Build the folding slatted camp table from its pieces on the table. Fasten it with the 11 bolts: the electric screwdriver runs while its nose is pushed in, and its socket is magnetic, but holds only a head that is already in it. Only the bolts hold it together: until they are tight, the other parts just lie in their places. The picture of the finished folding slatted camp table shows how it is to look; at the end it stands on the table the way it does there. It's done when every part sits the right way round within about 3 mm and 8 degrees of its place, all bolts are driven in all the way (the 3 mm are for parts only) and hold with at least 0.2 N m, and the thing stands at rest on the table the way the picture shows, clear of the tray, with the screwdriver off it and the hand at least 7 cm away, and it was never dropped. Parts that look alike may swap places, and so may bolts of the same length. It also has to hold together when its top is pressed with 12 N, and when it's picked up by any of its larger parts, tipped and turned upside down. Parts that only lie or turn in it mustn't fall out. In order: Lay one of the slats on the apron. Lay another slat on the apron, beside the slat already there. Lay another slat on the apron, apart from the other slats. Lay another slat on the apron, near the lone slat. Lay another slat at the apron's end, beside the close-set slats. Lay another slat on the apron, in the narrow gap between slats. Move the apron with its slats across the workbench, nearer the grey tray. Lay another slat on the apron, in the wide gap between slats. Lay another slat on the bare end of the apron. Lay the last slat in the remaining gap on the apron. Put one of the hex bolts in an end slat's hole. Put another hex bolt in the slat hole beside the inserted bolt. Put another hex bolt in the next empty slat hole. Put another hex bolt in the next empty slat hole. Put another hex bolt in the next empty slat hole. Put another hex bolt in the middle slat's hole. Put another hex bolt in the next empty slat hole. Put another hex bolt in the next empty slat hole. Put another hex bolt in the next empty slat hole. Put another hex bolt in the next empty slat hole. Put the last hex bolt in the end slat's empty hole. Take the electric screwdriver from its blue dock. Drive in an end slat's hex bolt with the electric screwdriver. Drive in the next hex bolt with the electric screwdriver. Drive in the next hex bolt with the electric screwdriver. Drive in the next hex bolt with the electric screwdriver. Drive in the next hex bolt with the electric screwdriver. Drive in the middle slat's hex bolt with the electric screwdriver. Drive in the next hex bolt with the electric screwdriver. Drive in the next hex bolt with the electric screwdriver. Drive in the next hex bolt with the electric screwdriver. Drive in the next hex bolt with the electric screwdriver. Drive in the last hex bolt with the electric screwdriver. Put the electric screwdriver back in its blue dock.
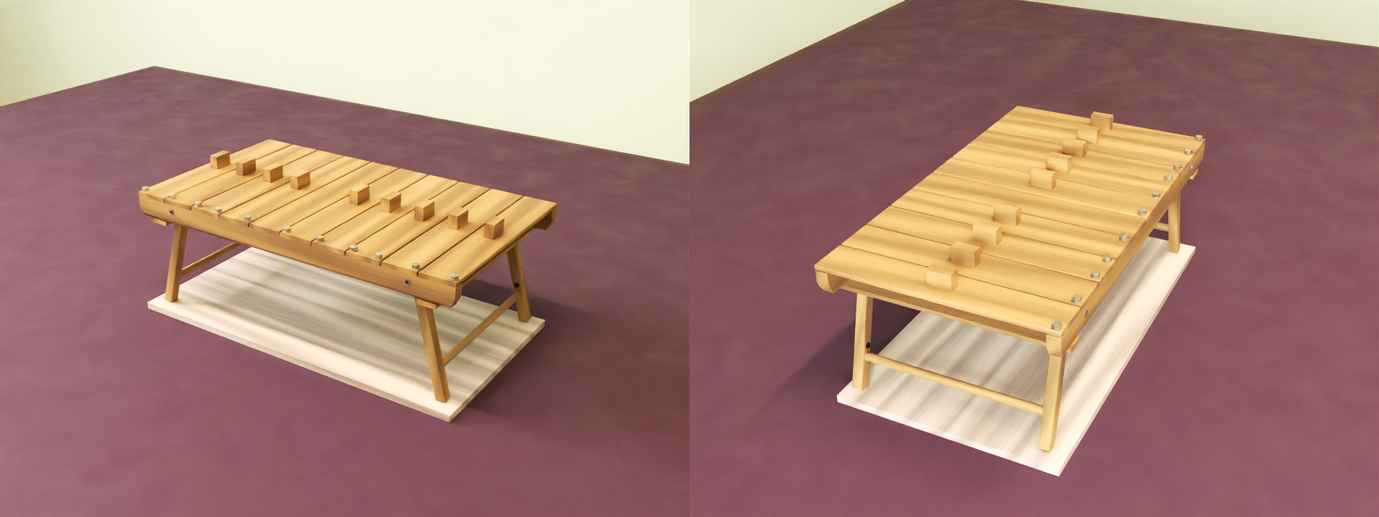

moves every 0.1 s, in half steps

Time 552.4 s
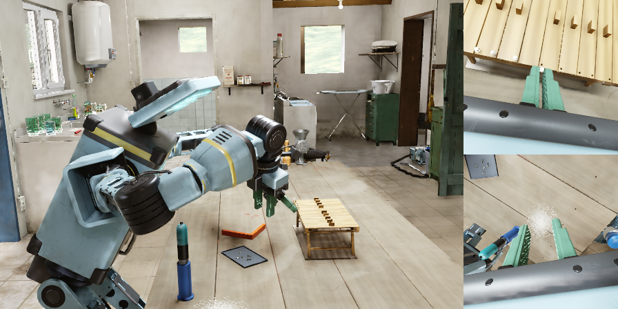C512 R518591514499594533565526429032e455568461 L554634637569572500500500400006e486576705

L513502500
L515502501
L513504500
L507504499
L503504499
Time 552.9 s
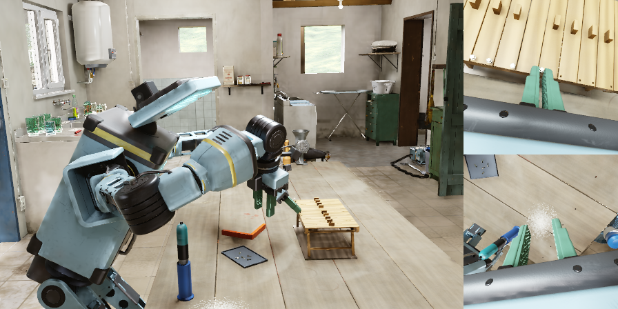C512 R518591514499594533565526429032e455568461 L557634636569572500500500400006e487577704

L500504500
L498504499
hold
L499506502
L500504500
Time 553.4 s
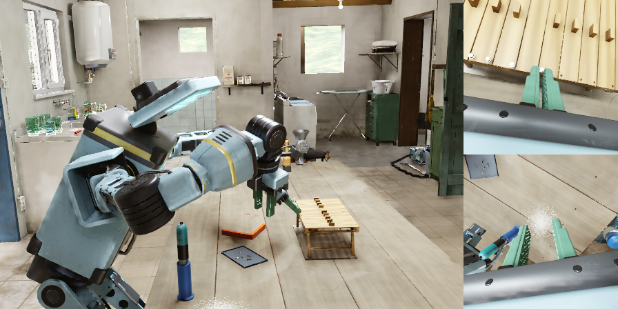C512 R518591514499594533565526429032e455568461 L557635636569572500500500400006e487577704

hold
hold
L500500500
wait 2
L500500500500500500514
L500500500500500500504
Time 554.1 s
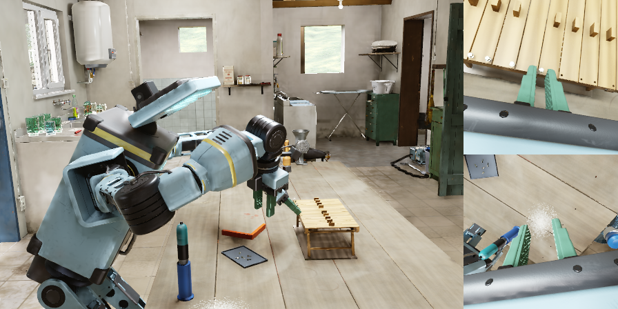C512 R518591514499594533565526429032e455568461 L557636636569572500500500400020e487577704

hold
hold
hold
hold
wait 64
L500498500
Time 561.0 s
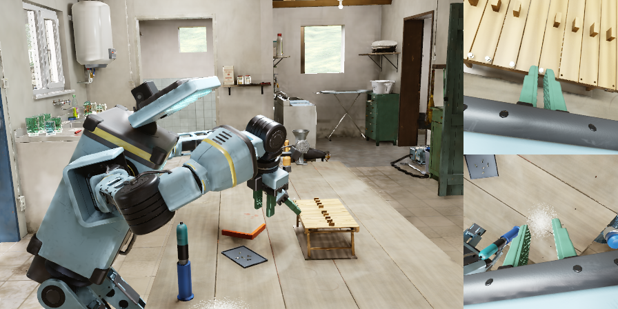C512 R518591514499594533565526429032e455568461 L557636636569572500500500400010e487577704

L500486500
L500468500
L501446498502502501500e498464499
L494436495510506503500
L474458485526516510500
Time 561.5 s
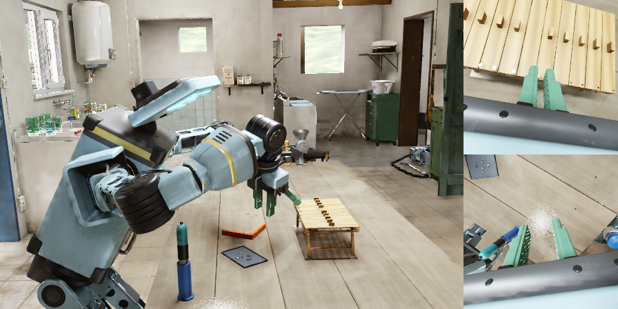C512 R518591514499594533565526429032e455567461 L557625636569572501498503400010e487570704

L455488478541528517500
L448500475548534521500
L447502477550534522500e517460455
L446502478547536523500
L446502478543536525500
